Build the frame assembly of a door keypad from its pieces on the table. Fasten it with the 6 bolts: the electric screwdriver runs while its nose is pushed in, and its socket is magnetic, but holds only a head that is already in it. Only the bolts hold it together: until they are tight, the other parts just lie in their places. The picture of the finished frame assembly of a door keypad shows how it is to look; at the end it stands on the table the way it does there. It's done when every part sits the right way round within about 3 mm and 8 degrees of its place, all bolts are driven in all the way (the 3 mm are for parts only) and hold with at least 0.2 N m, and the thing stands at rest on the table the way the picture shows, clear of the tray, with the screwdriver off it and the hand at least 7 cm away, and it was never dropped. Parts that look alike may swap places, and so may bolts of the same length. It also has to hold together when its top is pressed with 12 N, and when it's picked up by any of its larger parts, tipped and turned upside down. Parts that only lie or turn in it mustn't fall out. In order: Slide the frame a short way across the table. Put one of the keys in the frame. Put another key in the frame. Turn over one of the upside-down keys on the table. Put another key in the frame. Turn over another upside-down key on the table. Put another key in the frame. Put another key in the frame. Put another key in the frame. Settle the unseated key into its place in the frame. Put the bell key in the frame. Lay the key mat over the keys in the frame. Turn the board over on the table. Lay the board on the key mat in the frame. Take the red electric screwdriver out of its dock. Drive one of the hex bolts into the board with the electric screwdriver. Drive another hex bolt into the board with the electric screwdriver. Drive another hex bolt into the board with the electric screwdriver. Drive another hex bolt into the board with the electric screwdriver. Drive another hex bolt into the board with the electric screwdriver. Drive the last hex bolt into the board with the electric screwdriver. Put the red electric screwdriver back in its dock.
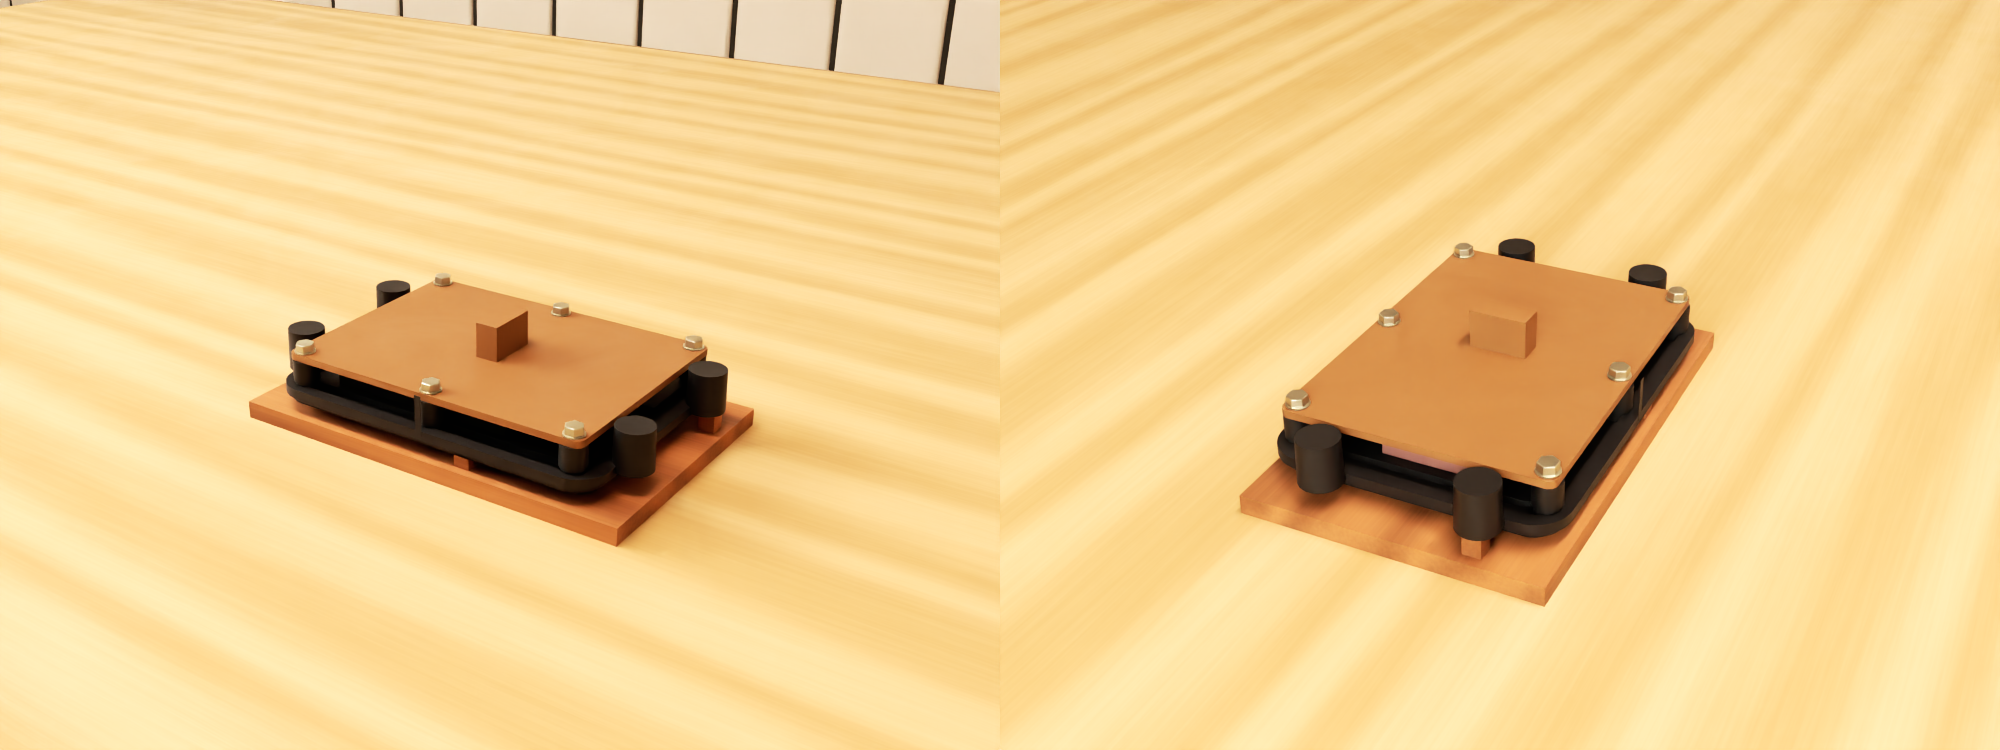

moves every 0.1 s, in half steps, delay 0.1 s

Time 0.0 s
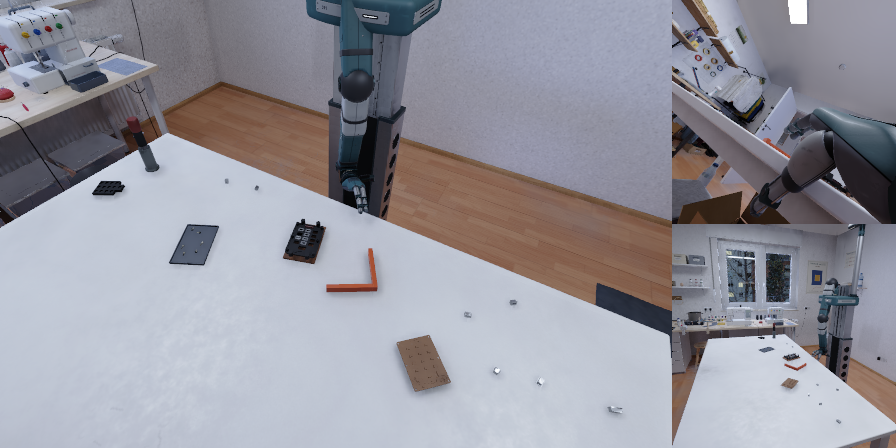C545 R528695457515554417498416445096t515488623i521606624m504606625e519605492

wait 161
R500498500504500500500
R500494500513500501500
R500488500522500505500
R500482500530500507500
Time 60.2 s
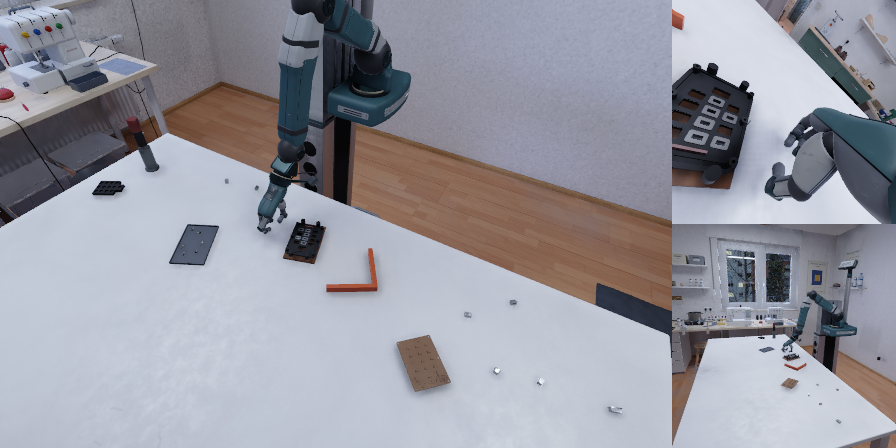C545 R460691438500600500438500422017t517524607i517569608m507544574e491554484

hold
hold
hold
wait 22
R500504500
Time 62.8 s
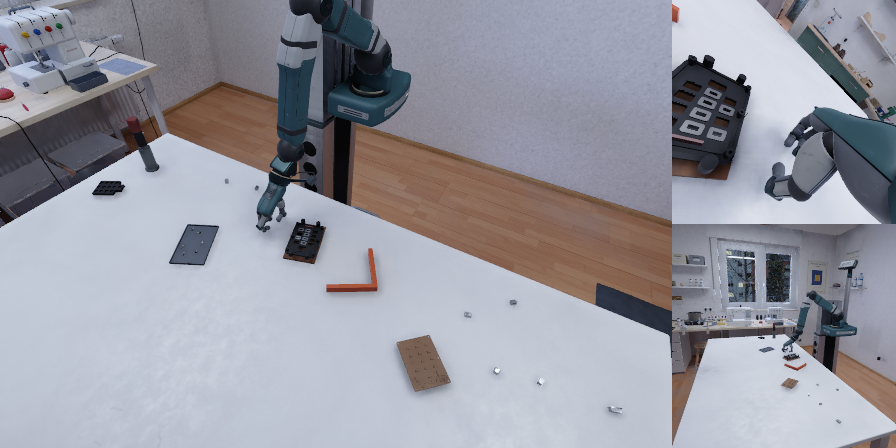C545 R459692440500600500437500422017t517524607i517569608m507544574e490555484

R499508498
R499508498
R499504498
R500502500
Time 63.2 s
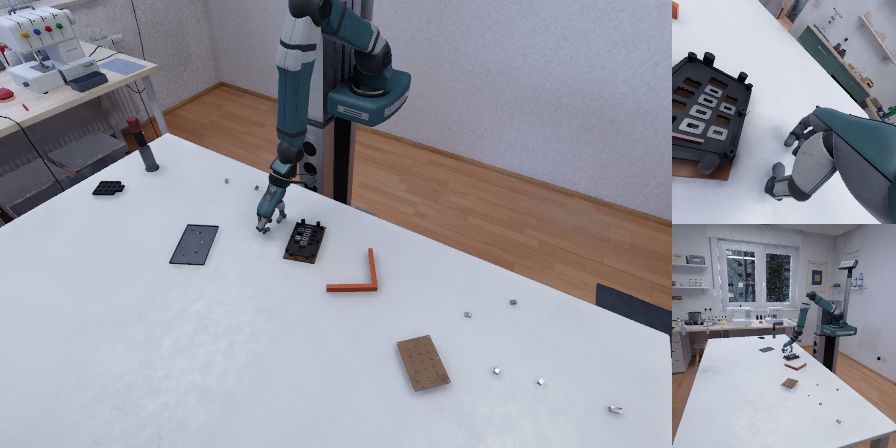C545 R459693439500600500437500422017t517524607i517569608m507544574e490556483

R500504500
R500504500
R500504500
hold
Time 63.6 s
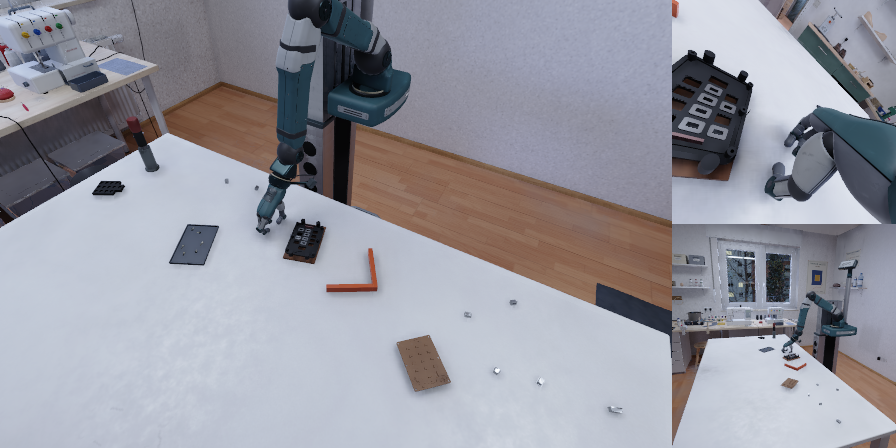C545 R459694439500600500437500422017t517524607i517569608m507544574e489556483

R500504500
R500504500
R500504500
hold
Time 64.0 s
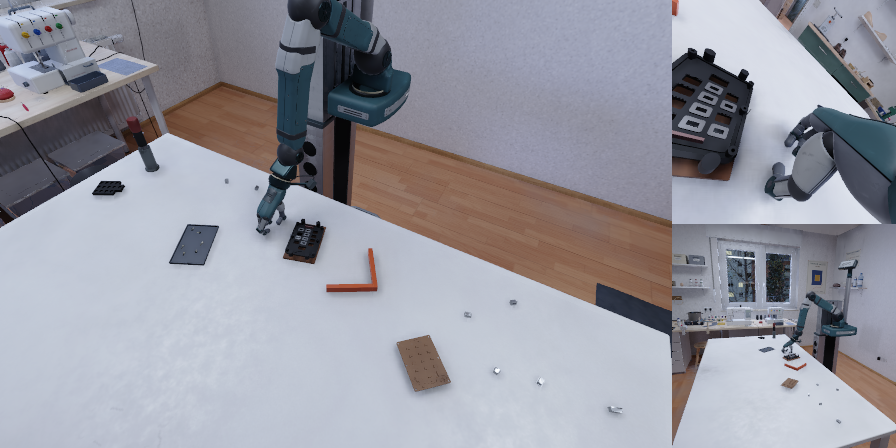C545 R459695439500600500437500422017t517524607i517569607m507544574e489557483

R502504499i500501500
R502506499
R500500500
hold
Ri500501501
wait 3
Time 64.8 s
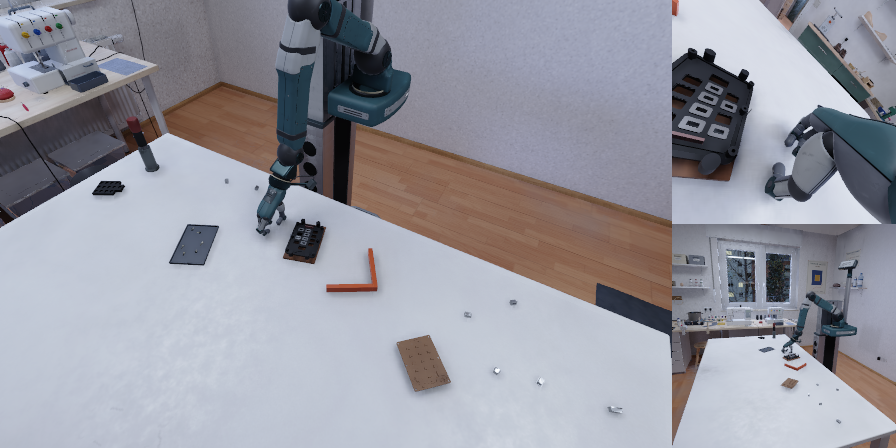C545 R459695439500600500437500422017t517524606i517569608m507544574e489557483

hold
Ri499500501
hold
hold
hold
hold
hold
hold
hold
hold
Ri499501500
hold
hold
hold
hold
hold
hold
hold
hold
hold
hold
hold
hold
hold
hold
Ri499501501
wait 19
Ri500501501
hold
hold
hold
hold
hold
hold
hold
hold
hold
hold
hold
hold
Ri499501501
hold
hold
Ri499501500
hold
hold
hold
hold
hold
hold
hold
hold
Ri499501501
hold
hold
hold
hold
hold
hold
hold
hold
hold
hold
hold
hold
hold
hold
hold
Ri499500501
hold
hold
R501490502
R501470502
R500460500i500500499
R500460500
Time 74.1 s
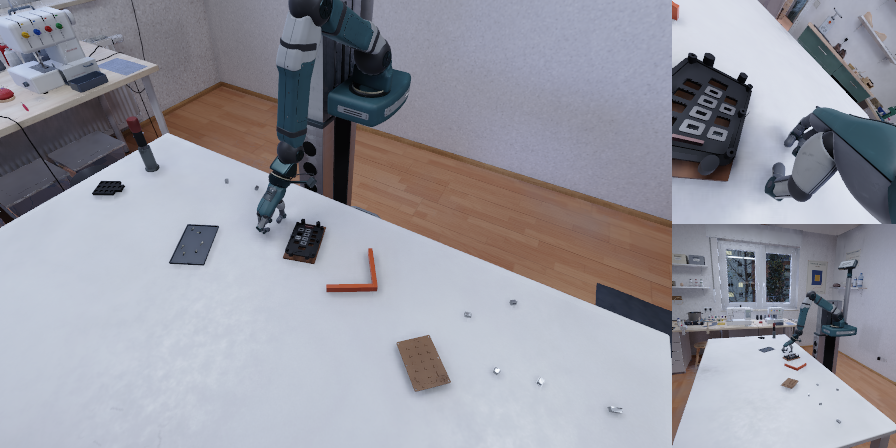C545 R459692439500600500437500422017t517524606i517570609m507544574e490555484

R499472498
hold
R500498500
hold
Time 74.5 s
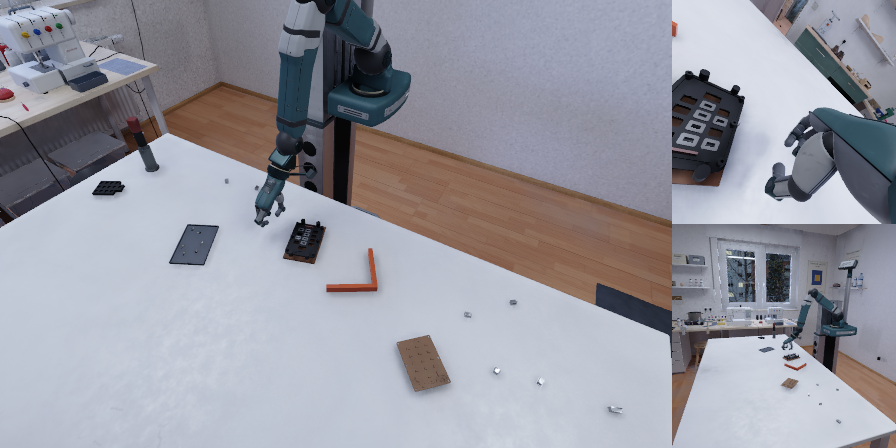C545 R459686439500600500437500422017t517524606i517569608m507544574e492550487

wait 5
Rt501498504i499504506
Rt501489513i498515515
Rt501477517i498527516
Rt500470513i500530509
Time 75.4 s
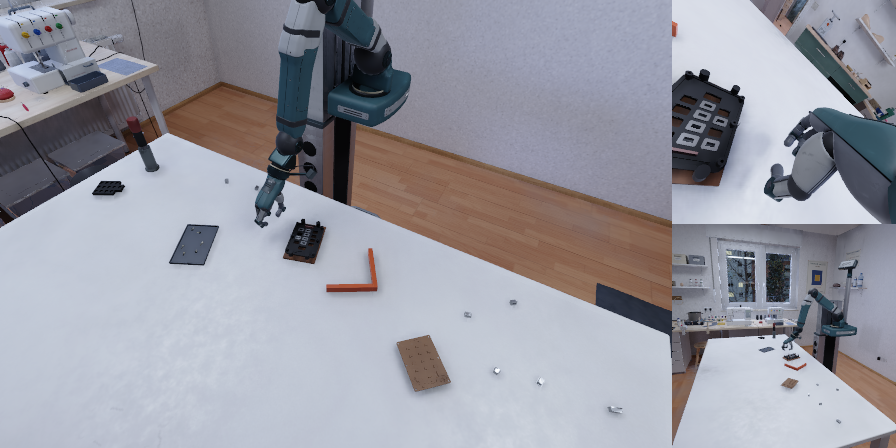C545 R459686439500600500437500422023t517521612i516575615m507544574e492550487

Rt499475504
Rt498486499
Rt498494498
hold
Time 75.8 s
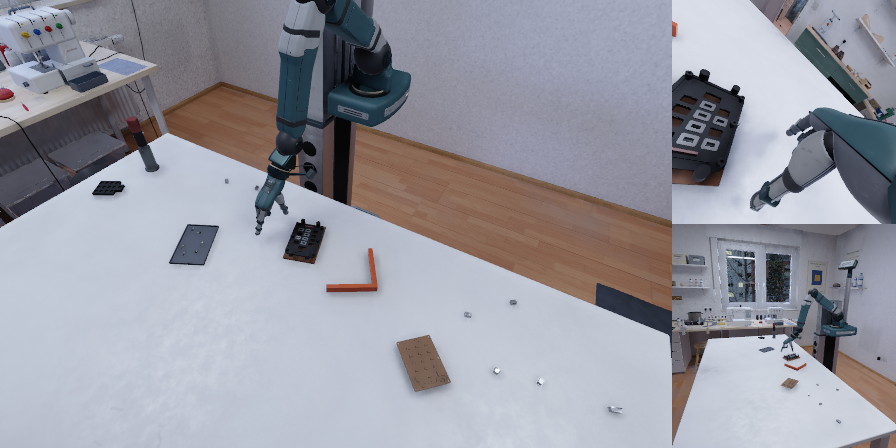C545 R459686439500600500437500422069t517490624i515605624m507544574e492550487

hold
hold
hold
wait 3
R503492497499502498500
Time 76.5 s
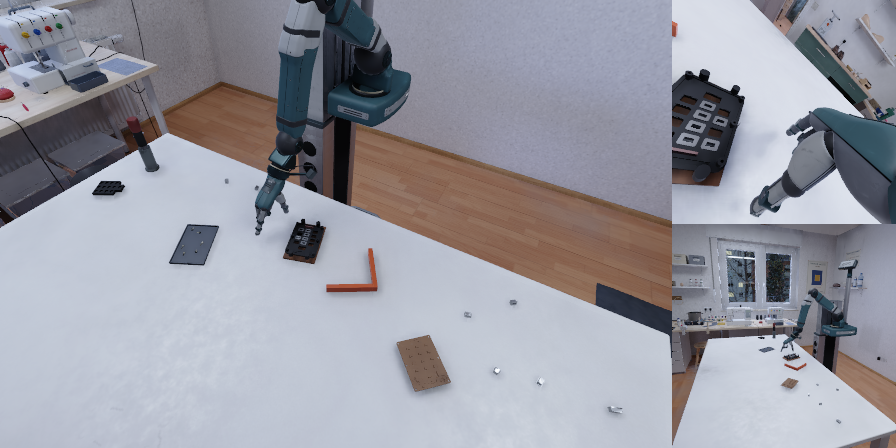C545 R459686439500600500437500422071t515488623i516605624m507544574e492550487

R504470489495504498500
R508456479489510496500
R511460465485516491500
R512472453481520486500
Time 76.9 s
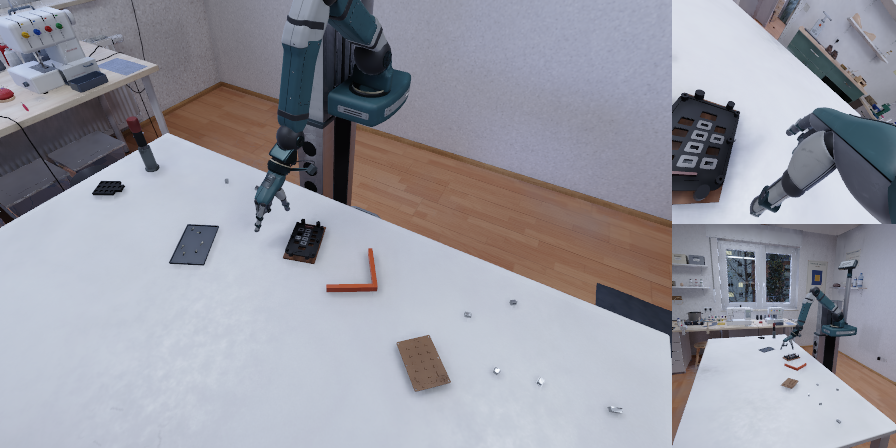C545 R460679436503600494433498426071t515488623i516605624m507544574e495546488

R516486447478522485500
R519496448478520485500
R520500450478520485500
R520502450478520484500
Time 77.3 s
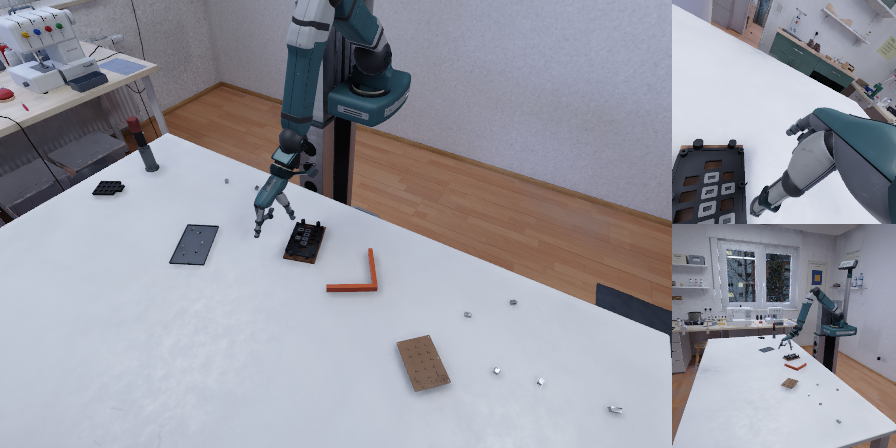C545 R464676424512597478422495438071t515488623i516605624m507544574e498546486

R519502448478520484500
R520504450479518483500
R515504454479518483500
R514504461483516486500
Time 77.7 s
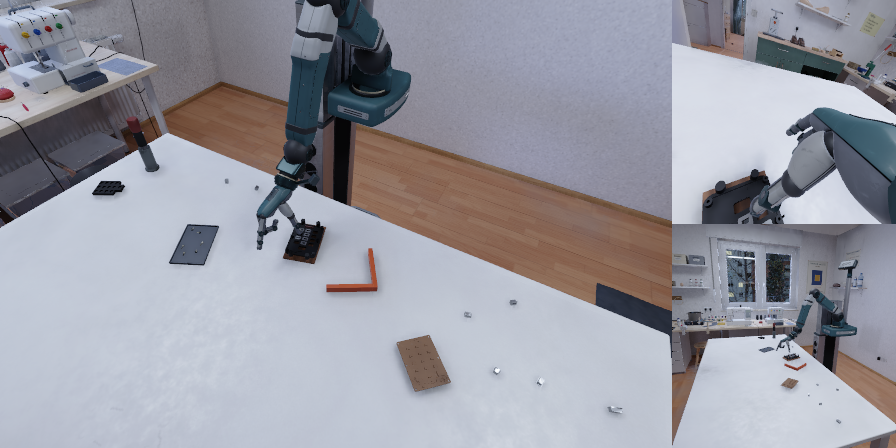C545 R468677412520590461413497451071t515488623i516605624m507544574e499551481

R511502471486510488500
R508500479491508493500
hold
hold
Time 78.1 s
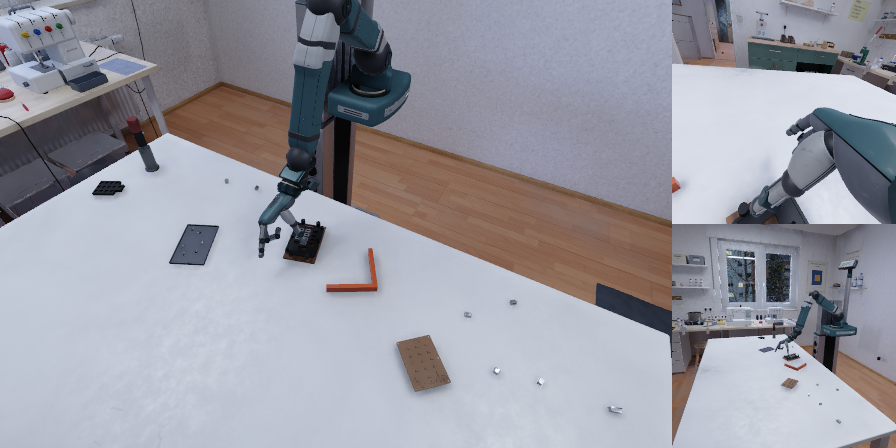C545 R470677406523584451409500457071t515488623i516605624m507544574e500554478

R500500500500500500500
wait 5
B501500500
B506500500
B515500501
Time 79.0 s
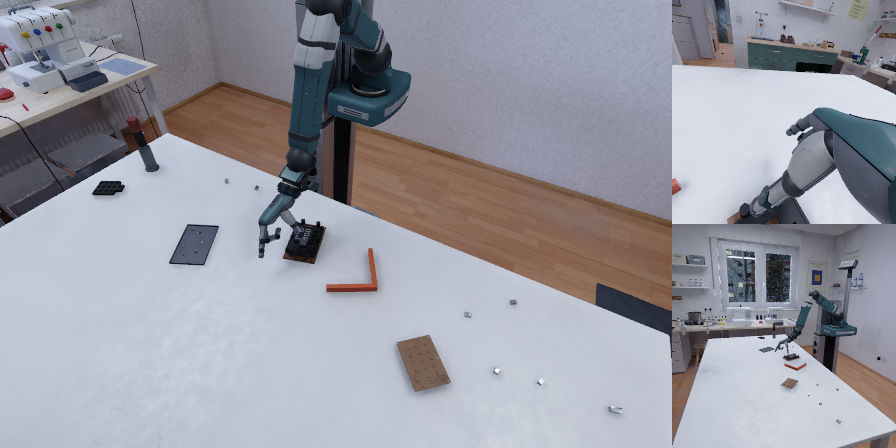C545 R470677406523584451409500458071t515488623i516605624m507544574e500554478

R506500498 B526500502
R507500497 B535500503
B544500503
R502500499 B551500504
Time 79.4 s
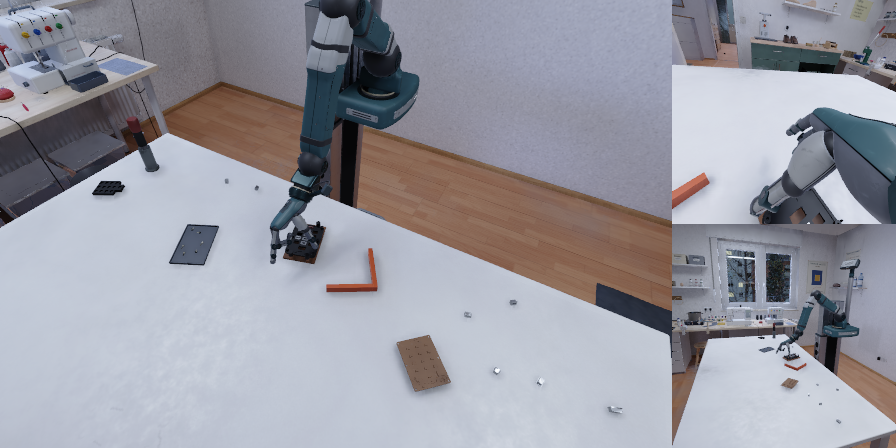C545 R480677400524584451410500457071t515488623i516605624m507544574e510554472

R504500498 B558500505
R506500498500498500500 B563500505
B566500505
R502500499 B567500506
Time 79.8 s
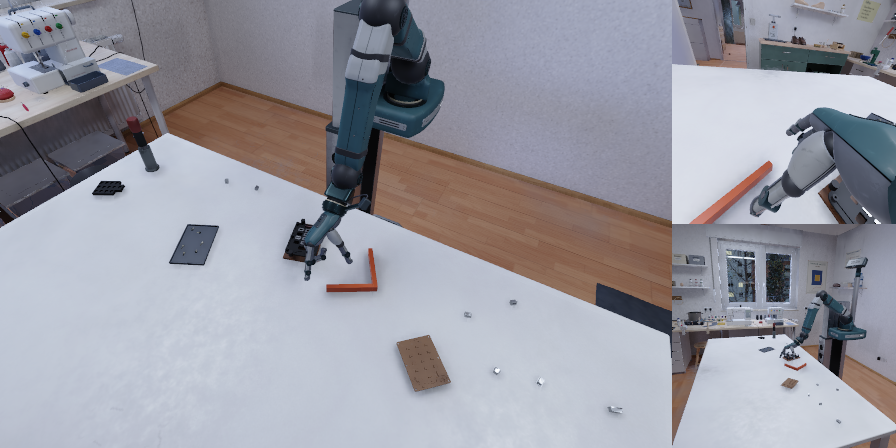C545 R504677387524584452411500455071t515488623i516605624m507544574e532554459

B568501506
R503500501 B566501506
R501500502500500500500 B562500504
R494500502 B558500502
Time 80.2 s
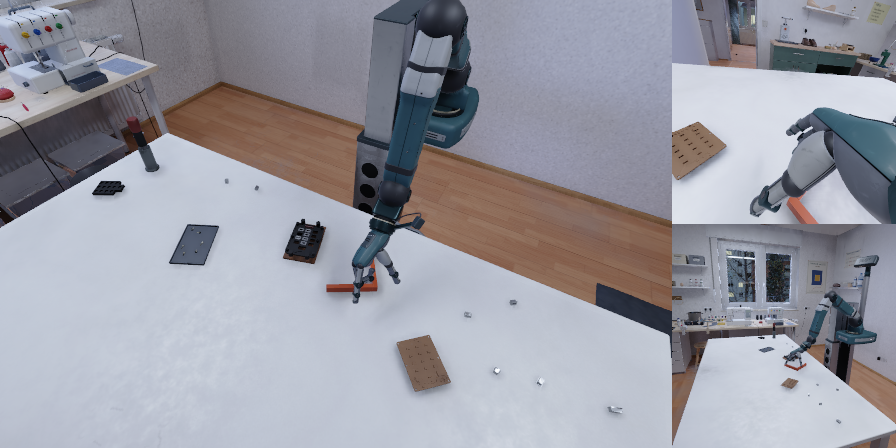C545 R533677371525584452412500453071t515488623i516605624m507544574e559554444

B551500504
B544500504
B535500503
R496498501 B526500502
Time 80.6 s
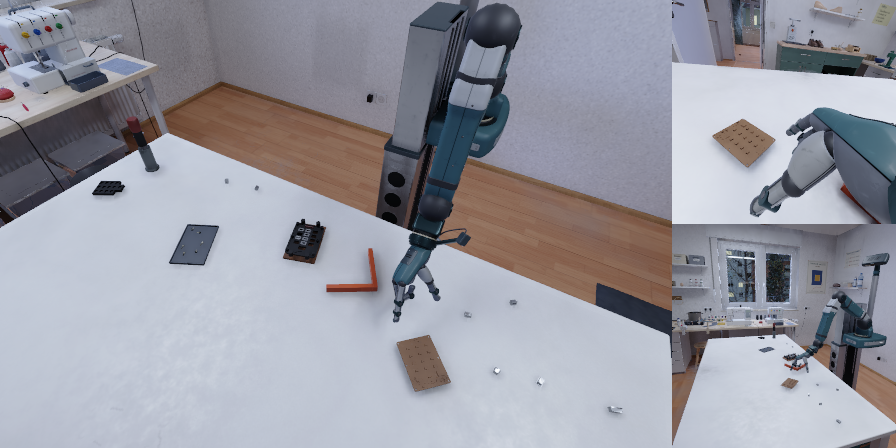C545 R554677360525584452412500453071t515488623i516605624m507544574e579554433

B516500501
R496500501
R491500505500502500500 B500500493
R478500508499504498500 B499500482
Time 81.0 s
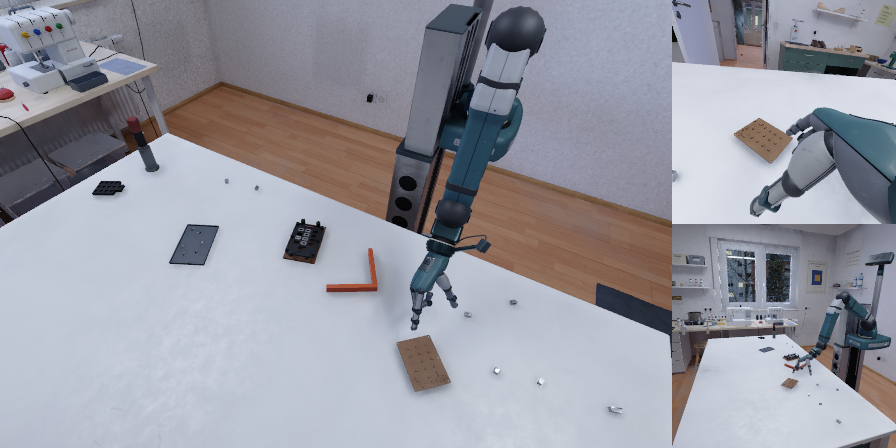C545 R561677356525584453412500453071t515488623i516605624m507544574e586554430

R466500511500508500500 B500500469
R457500515500510500500 B500500458
R452498521500510500500 B500500448
R456500523500510500500 B500500440
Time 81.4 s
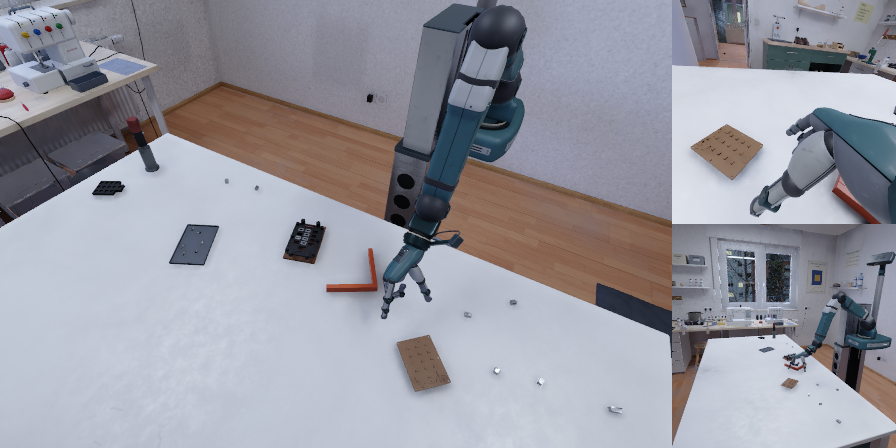C545 R542677363519584449406500465071t515488623i516605624m507544574e577554433

R462500522500508500500 B500500433
R470500520500506500500 B500500428
R476500521500506500500 B500500425
R483500518500504500500 B500500423
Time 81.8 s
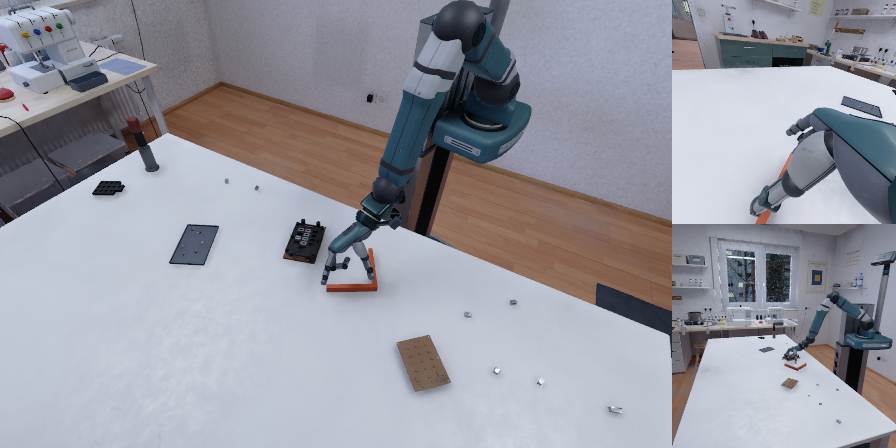C545 R508677384505584446400500490071t515488623i516605624m507544574e562554443

R489500512 B500500423
R496500504 B500500426
R503500497 B500500430
R508500491500498500500 B500500436
